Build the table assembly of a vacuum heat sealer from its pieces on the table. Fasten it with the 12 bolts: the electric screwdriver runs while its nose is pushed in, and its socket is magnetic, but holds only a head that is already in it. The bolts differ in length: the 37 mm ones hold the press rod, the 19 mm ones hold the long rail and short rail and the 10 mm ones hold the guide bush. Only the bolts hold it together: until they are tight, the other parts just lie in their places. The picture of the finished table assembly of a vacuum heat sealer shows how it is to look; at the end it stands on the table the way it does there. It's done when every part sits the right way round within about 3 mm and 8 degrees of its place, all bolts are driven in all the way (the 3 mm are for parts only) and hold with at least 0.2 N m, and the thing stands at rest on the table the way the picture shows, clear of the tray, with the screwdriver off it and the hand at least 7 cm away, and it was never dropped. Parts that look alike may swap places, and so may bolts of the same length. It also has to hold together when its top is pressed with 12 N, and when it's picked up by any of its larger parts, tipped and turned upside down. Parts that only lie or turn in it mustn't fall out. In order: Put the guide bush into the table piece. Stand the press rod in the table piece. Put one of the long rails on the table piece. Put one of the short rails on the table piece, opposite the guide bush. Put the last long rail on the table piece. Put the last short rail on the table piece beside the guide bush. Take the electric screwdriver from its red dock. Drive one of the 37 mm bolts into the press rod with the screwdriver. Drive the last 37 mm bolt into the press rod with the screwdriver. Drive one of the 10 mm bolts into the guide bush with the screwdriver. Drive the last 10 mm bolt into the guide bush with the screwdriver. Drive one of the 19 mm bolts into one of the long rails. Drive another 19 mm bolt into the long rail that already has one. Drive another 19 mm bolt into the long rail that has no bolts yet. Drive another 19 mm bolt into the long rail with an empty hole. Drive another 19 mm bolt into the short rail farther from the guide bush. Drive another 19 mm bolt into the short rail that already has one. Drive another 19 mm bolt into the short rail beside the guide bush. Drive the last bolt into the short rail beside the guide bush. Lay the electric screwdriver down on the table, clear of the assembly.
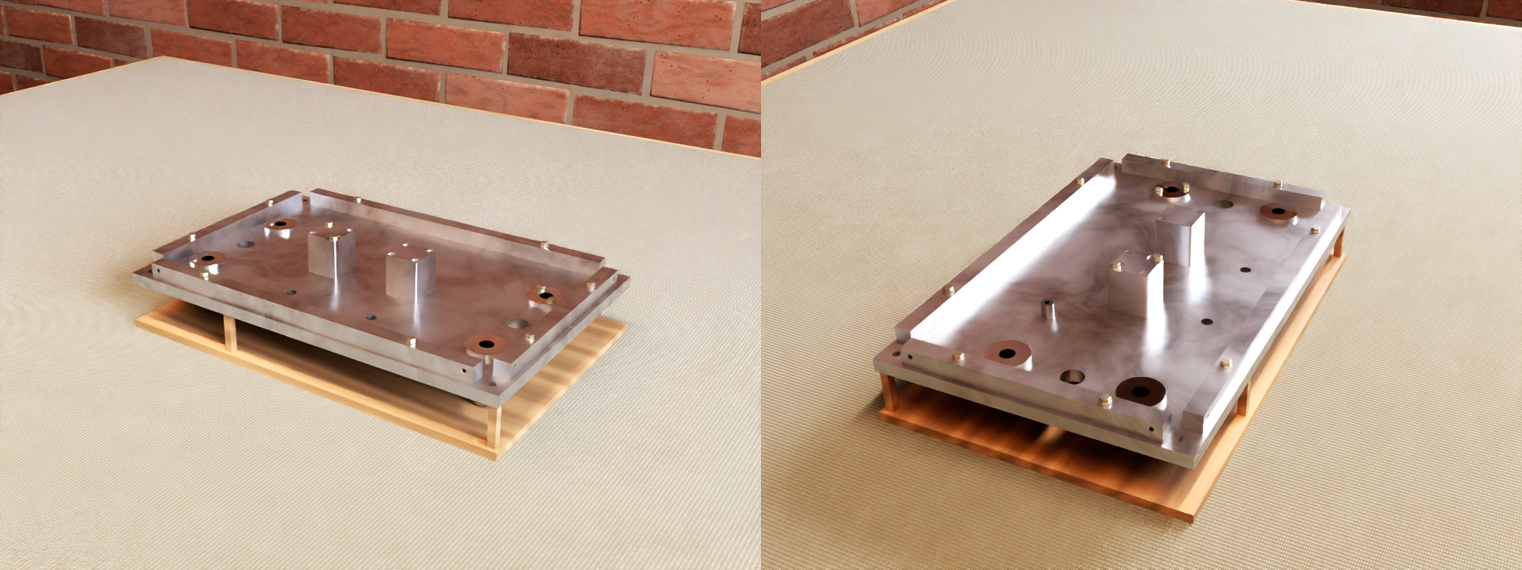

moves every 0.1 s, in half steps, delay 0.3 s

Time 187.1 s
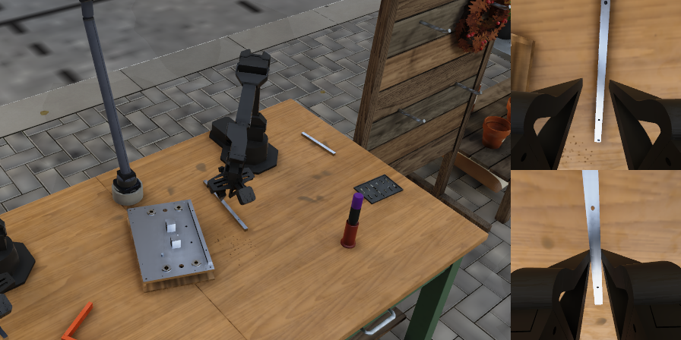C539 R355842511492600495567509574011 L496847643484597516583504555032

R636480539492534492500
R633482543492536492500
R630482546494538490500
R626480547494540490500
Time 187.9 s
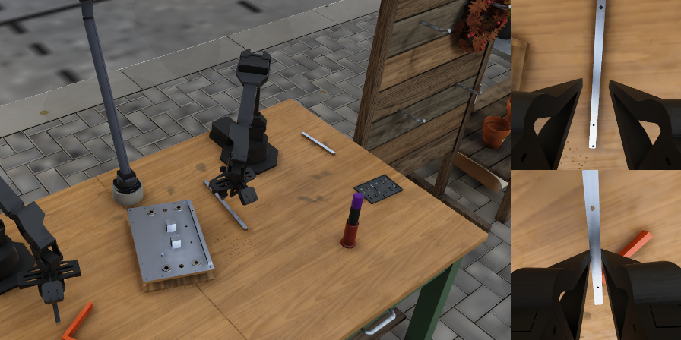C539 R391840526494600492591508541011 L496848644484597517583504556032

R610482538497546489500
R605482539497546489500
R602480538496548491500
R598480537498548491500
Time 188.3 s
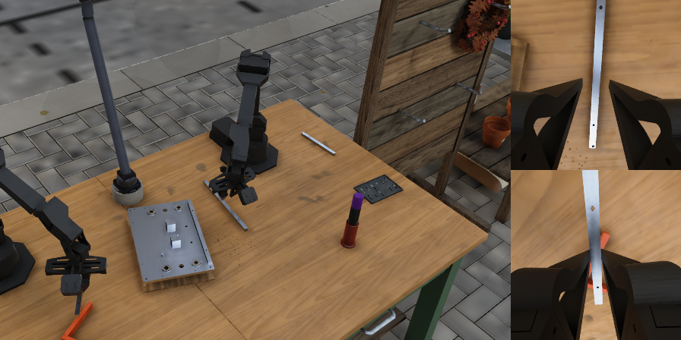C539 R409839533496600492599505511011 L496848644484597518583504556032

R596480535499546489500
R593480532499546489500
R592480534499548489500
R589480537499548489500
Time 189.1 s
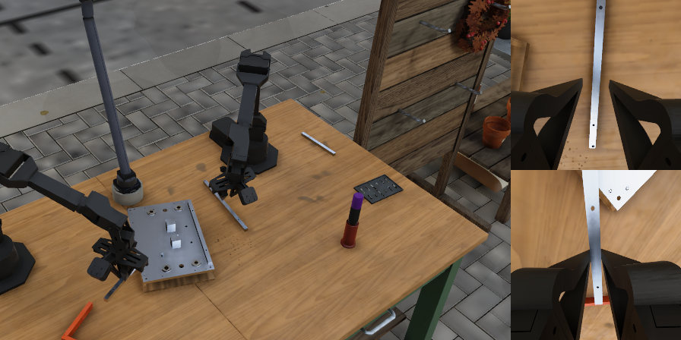C539 R435837544498600491590498457011 L496848644484597518583504556032

R585476538499548489500
R586476540499548489500
R585476540499546489500
R583476539499546489500
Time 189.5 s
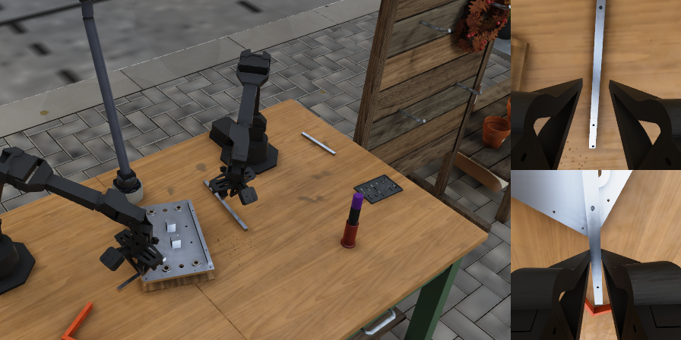C539 R446837550498600491575496434011 L496848644484597518583504556032

R577482538499546489500
R573488535499544489500
R564498532501538490500
R555504527501530490500
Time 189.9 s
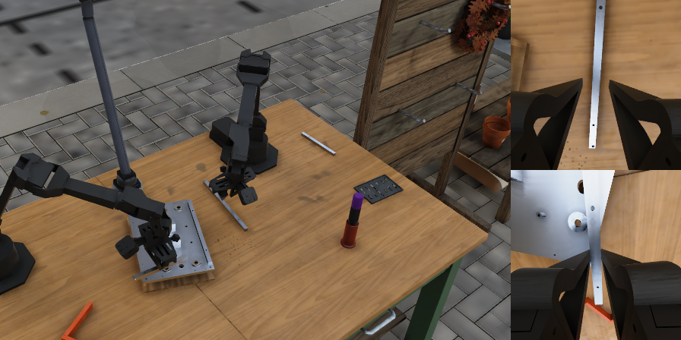C539 R457836555499600491557493418011 L496848644484597518583504556032

R542510520501522490500
R531512515
R520510512500506494500
R512506508
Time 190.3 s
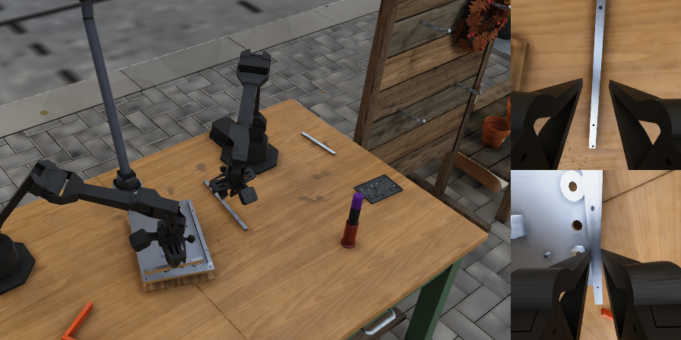C539 R465839559499600491539492408011 L496848644484597518583504556032

R509498506499502496500
hold
hold
hold
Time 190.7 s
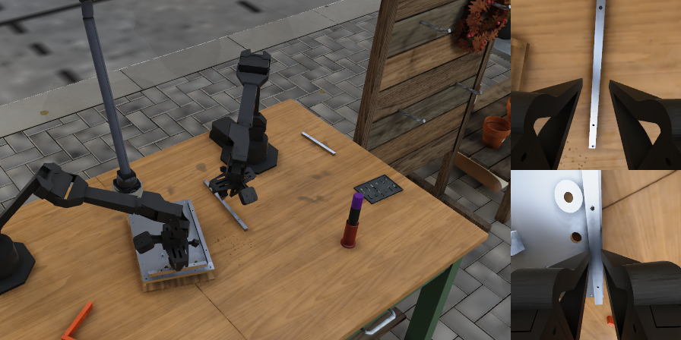C539 R467843560500600491535492407011 L496848644484597518583504556032

hold
hold
hold
hold
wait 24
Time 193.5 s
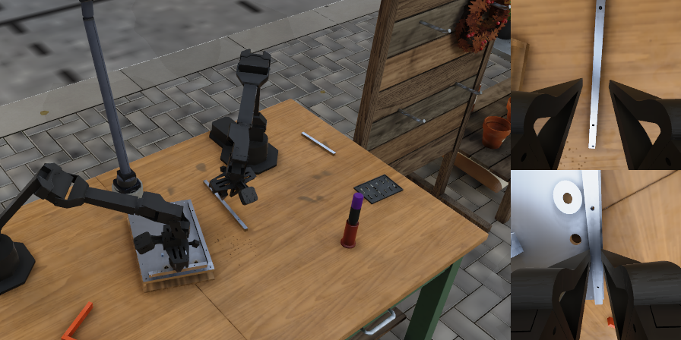C539 R467844561499600491534492406011 L497847644484597518583504556032

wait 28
R504486499501500496500 L499498498496500501500
R504490495 L496514501498500501500
R504494495 L493528504
R504498495501498496500 L490540508500502500500
R504498495 L490540508
L490532508
R503496497 L493522504
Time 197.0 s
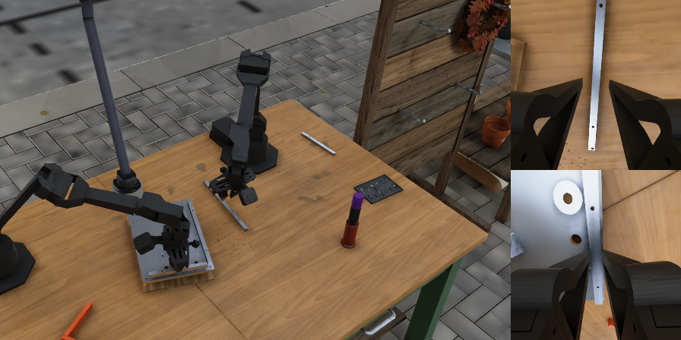C539 R467844561500600491535492407011 L496849644483597517582504556032

R501494496501500498500 L495514503
R501494496
hold
hold
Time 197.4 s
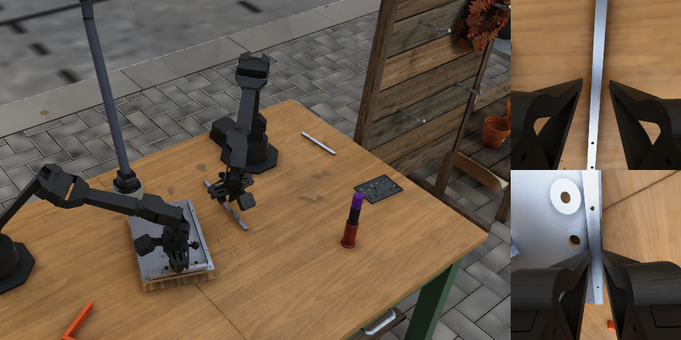C539 R467845560500600491535492407011 L496855645484597518583503556032

L496498499499502502468
hold
hold
hold
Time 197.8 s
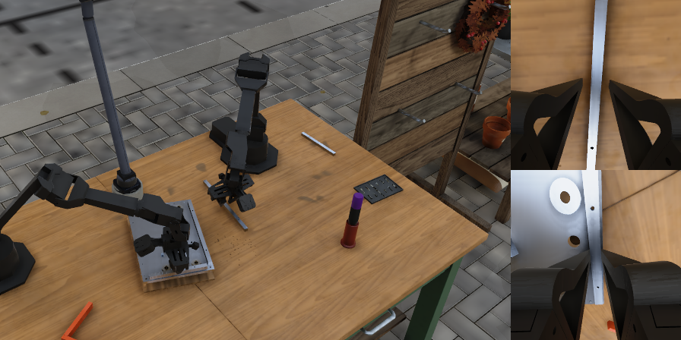C539 R467846560500600491535492407011 L496856646484597518583503556032

hold
hold
hold
hold
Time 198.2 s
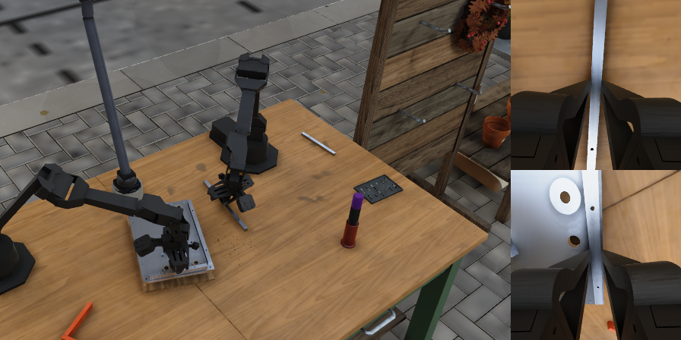C539 R467846561500600491535492407011 L495857646484597518583504556011

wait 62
R502488494
R505484495501502496500
R508482494
R510482494
hold
R512482495500502494500
hold
hold
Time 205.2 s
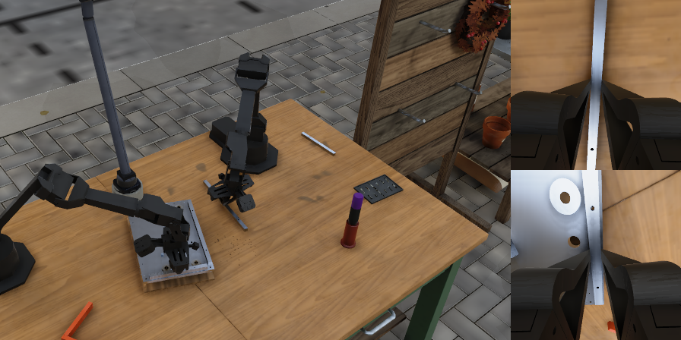C539 R467846561500600492535492407011 L495857646484597518583504556011

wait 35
R509480496500502494515
R510480494500502494512
hold
hold
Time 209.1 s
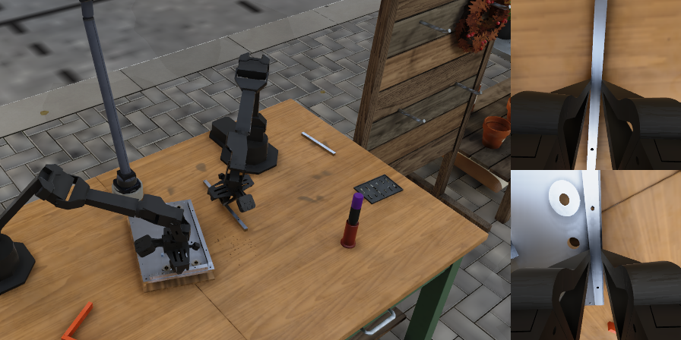C539 R468846560500600492535492407011 L495857646484597518583504556011

R510476494
R508460494
R508440492500502492500
R510426492501502490500
R514418494499502487500
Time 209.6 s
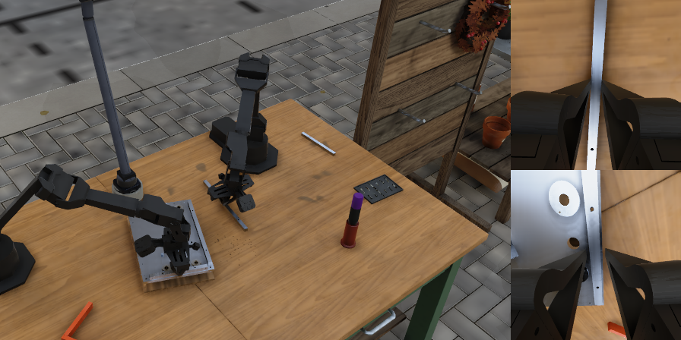C539 R468846560500600492535492406023 L495857646484597518583504556011

R514418495500502485500
R513426497
R511438497
hold
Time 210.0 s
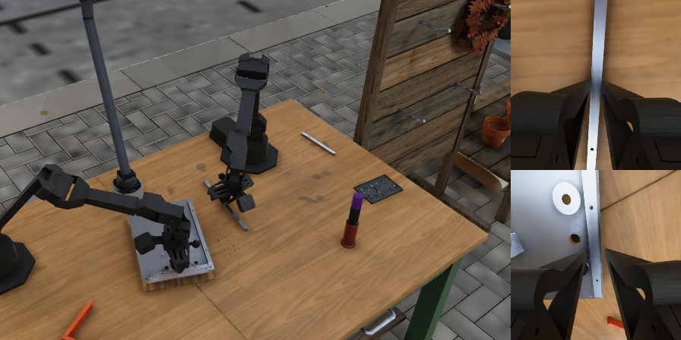C539 R467842560499600492534493406023 L495857646484597518583504556011

hold
hold
hold
hold
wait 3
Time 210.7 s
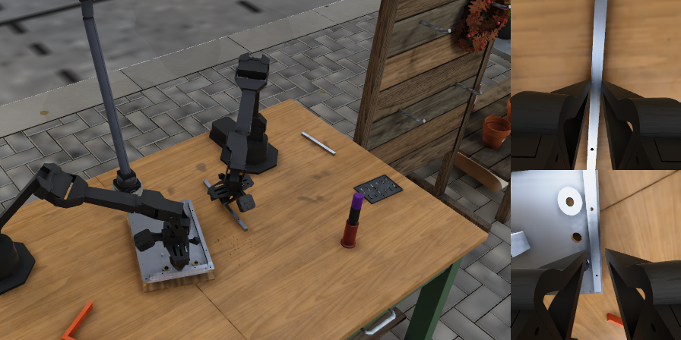C539 R467840560500600492534492406023 L495857646484597518583504556011

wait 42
R509450498 L497492497
R508434500504498486500 L496468493495502503500
R505418504509496484500 L494440486490504506500
R504406509515492477500 L491406473481506509500
R503406511520490472500 L491384458470508512500
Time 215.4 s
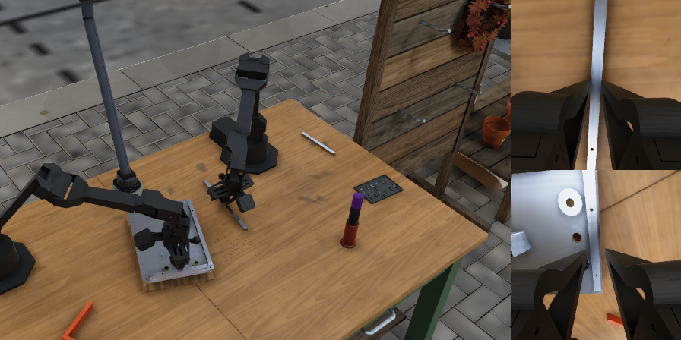C539 R468840560500600492534492406023 L495857646484597518583504556011

R502414515525488468500 L489378449465510515500
R501424519530486467509 L488382447460512518500
R501428521533486463500 L487388442455514519500
R500430523535486464500 L488394439453516520500
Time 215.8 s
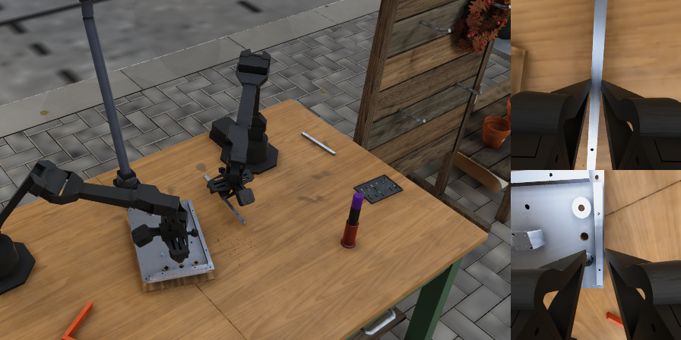C539 R468833562506600498537496407023 L494848645481597515584508553011

R499432525535486462500 L486402436451516520500
R501434527535486462500 L486408436449514519500
R501434527537486463500 L485418440450514517500
R500434529537486463500 L485428442450514517500
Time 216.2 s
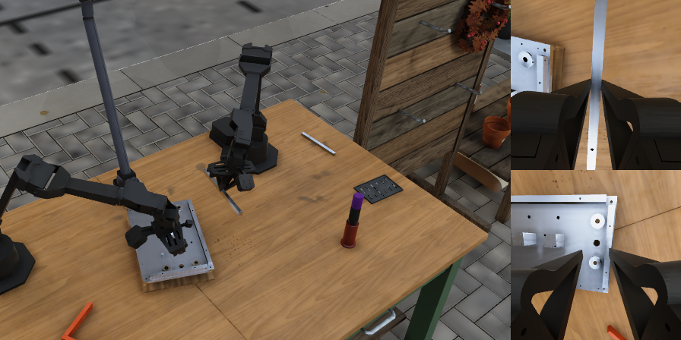C539 R467827565519597516545506411032 L493834638473596499587525543011

R500432529537486463500 L486438444450514515500
R500432529537488463500 L488446447450512515500
R500432529537488463500 L487450449453512514500
R500432529537490463500 L489454449453510514500
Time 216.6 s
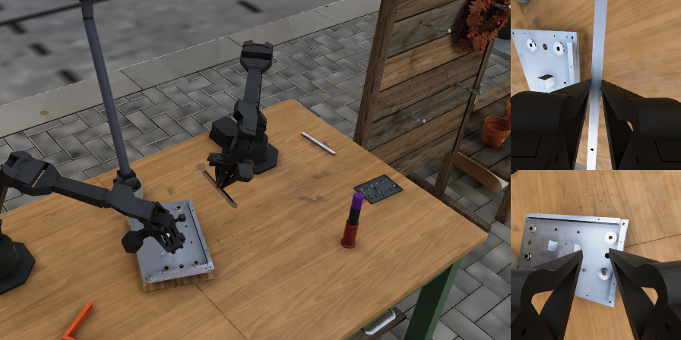C539 R467822570531588536555515418032 L490825630464591481587540527011

R500432529537490463500 L489456449453510512500
R502430532537490463500 L490460447451508512500
R500434531537490464500 L491464448454508510500
R500442531536490466500 L494468446454506510500
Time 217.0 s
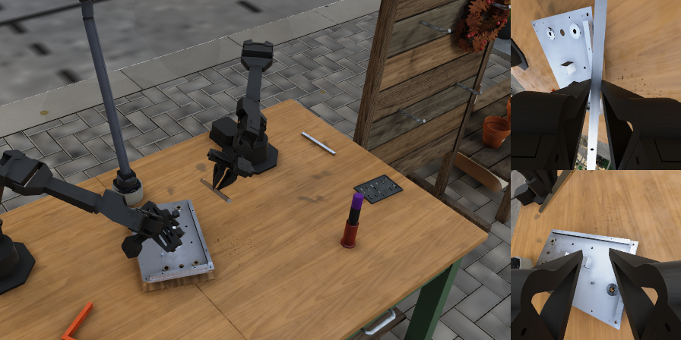C539 R467817575542571557565521427032 L488819622454580462585552506011

R499448527535492470500 L494472446456504509500
R502454523532494474500 L493476448458504509500
R501462519527496478500 L491474450460502510500
R503470513521496483500 L490472452461502508500
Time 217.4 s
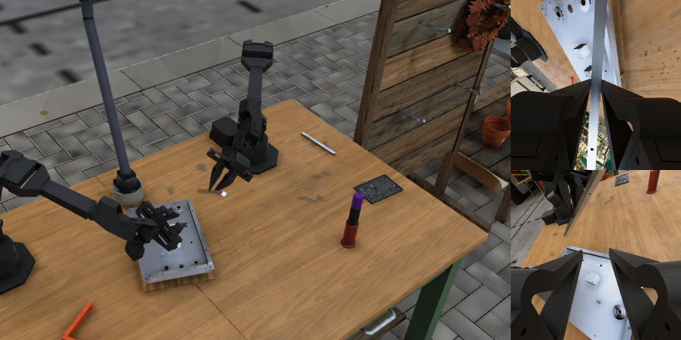C539 R467812580547551572573523436032 L486816614448567447583554487011

R502478509516498488500 L490470454461502508500
R501480504511498491500 L485468456461502508500
L481464455461504508500
L479460455460504510500
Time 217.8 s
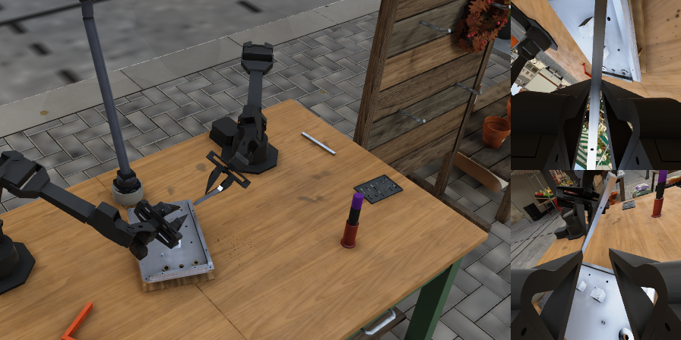C539 R467808584549536579578523441032 L484813607444553436581551472011

L476454452458504509500
L475446448454504510500
L476440446452502510500
L477440446452502508500
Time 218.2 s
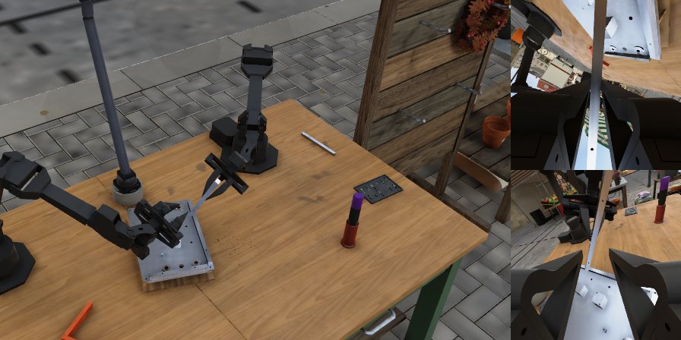C539 R467807584549533581579523443032 L483811601442540429579546460011

L480442451456500509500
L483446458461500508500
L485450465465500507500
L485454471471500507500
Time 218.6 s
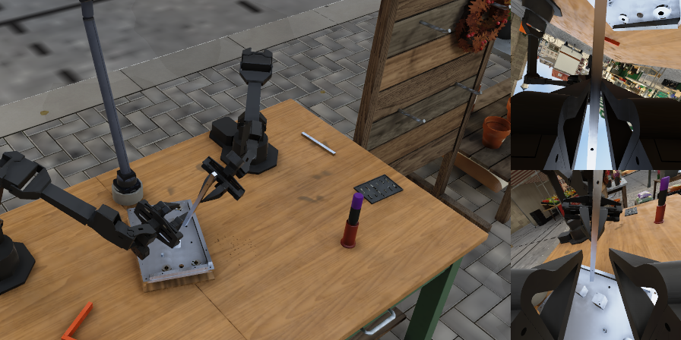C539 R467807584549532581579523443032 L479806594439522424578537449011

L487458480478500506500
L490462485482500505500
hold
hold
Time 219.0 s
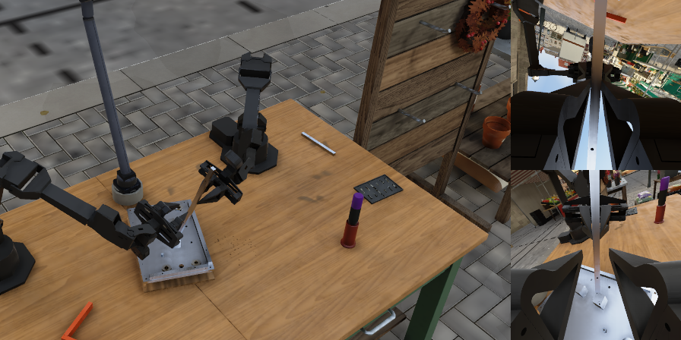C539 R467807584549532581579523443032 L478803589439508421577530444011

hold
hold
hold
hold
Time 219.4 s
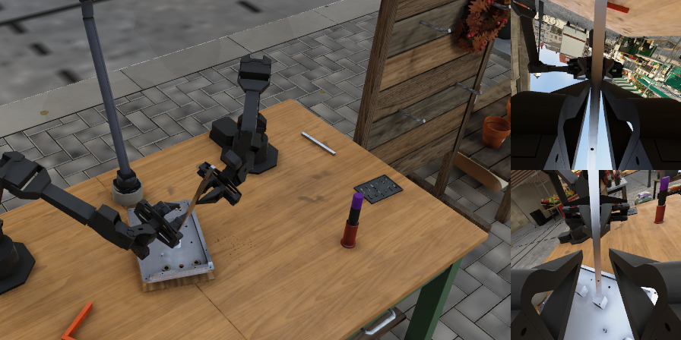C539 R467807584549532581579523443032 L477802587440504420577528443011

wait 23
R502486499
R510488509
R518490524502500494500
R528492541
R533488553503498490500
R534486551
R530484541
